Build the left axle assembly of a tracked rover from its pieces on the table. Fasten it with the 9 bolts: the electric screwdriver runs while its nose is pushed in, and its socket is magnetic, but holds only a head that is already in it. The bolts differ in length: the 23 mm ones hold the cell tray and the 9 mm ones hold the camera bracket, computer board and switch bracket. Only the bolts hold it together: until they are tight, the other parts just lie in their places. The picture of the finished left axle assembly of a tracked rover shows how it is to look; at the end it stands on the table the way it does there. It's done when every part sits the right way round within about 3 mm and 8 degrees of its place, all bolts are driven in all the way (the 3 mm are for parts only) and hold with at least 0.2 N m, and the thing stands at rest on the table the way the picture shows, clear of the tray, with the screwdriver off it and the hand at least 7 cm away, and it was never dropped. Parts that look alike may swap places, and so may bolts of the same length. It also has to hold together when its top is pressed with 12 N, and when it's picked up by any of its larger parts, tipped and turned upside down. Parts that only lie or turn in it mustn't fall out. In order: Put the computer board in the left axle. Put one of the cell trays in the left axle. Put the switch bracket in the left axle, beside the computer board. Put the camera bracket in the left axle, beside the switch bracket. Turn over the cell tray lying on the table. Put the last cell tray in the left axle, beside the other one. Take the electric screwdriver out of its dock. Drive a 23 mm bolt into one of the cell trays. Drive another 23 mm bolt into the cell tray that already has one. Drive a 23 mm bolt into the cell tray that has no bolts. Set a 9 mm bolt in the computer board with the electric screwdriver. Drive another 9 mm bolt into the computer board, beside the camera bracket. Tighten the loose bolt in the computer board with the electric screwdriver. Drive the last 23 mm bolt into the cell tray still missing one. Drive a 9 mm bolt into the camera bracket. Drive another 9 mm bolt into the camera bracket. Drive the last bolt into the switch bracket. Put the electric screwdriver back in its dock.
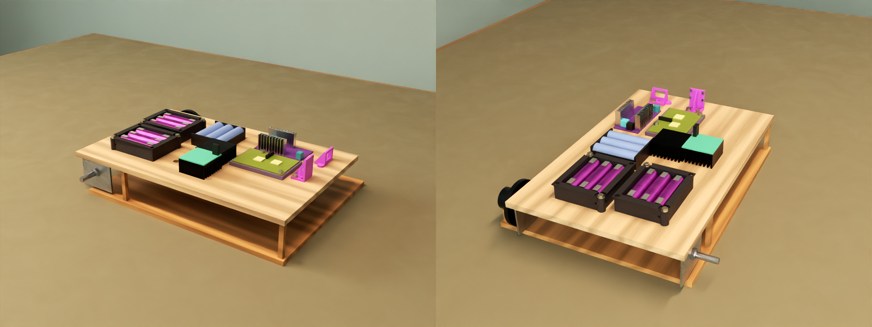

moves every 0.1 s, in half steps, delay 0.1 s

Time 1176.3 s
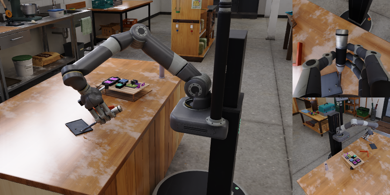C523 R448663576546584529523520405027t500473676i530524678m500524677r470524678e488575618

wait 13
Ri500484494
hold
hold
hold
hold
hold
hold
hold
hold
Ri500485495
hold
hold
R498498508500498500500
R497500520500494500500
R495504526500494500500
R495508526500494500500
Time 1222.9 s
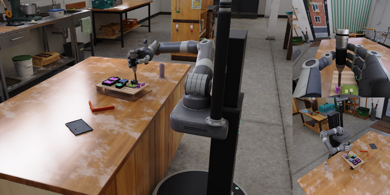C523 R477630694448509415415504552028t500473676i530524678m500524677r470524678e588611688

R502514500e504516502
R502514500t500526490
R502512500
R500506498
R500504498
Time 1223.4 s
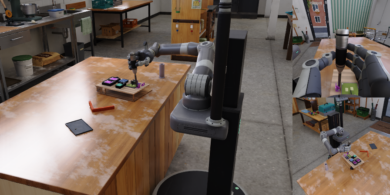C523 R477633694448509415415504552027t500473676i530524678m500524677r470524678e588614689

hold
hold
hold
hold
hold
hold
hold
hold
hold
hold
R500498500
hold
hold
hold
hold
Ri500485495
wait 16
R504498502498500504500
R510500506496500506500
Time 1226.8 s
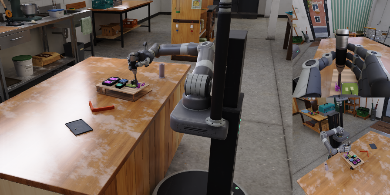C523 R477634694448509415415504552027t500473676i530524678m500524677r470524678e588614689

R512500509494500508500
R512500507494500508500
R506500506496500506500
R502502502
hold
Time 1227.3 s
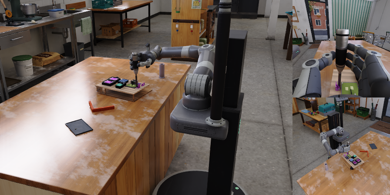C523 R480634696447502415415501553027t500473676i530524678m500524677r470524678e590618689

hold
R500502500
hold
hold
hold
R500500500
hold
hold
hold
hold
hold
hold
hold
hold
hold
R500498500
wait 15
Rt500525491
hold
hold
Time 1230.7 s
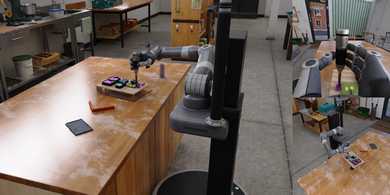C523 R480634696448502415415501552028t500473676i530524678m500524677r470524678e590618689

Rt500526490
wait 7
R500496498
R502494498
R502494498
hold
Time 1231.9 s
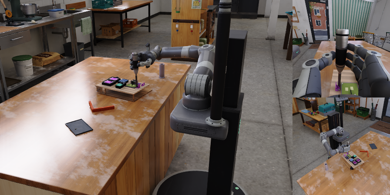C523 R480634696448502415415501552028t500473676i530524678m500524677r470524678e590618689

R500502500
R500504500
R500504500
hold
hold
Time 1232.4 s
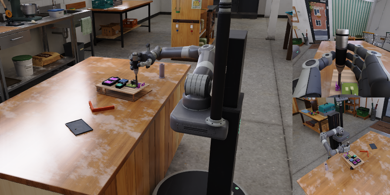C523 R480634696448502415415501552028t500473676i530524678m500524677r470524678e590618689

hold
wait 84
R500494500
R500488500
R500484500
R500482500
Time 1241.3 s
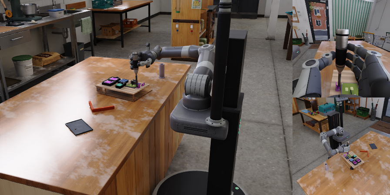C523 R480633696448502415415501552028t500473676i530524678m500524677r470524678e590618689

R500480500
R502482500
R502488500
hold
hold
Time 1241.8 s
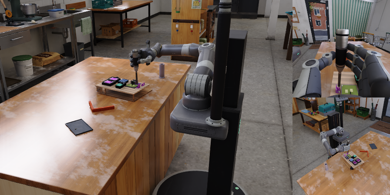C523 R480629696448502415415501552028t500473676i530524678m500524677r470524677e590616689

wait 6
R500498500
hold
hold
hold
hold
hold
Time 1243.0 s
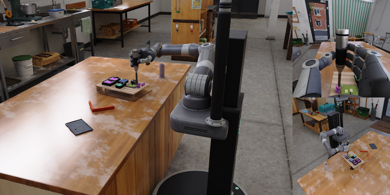C523 R480629696448502415415501552028t500473676i530524678m500524677r470524677e590616689

hold
hold
hold
hold
hold
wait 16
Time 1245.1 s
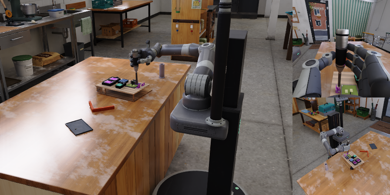C523 R480629696448502415415501552028t500473676i530524678m500524677r470524677e590616689

hold
R500496500
R500494498
R502486498
R504478502502500500500
R508480510508502496500
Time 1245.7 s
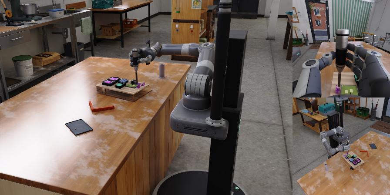C523 R480628696448502415415501552028t500473676i530524678m500524677r470524677e590615689

R515492519514504491500
R524512531519504487500
R530530541525506483500
R532538547527506481500
R536540544529506481500
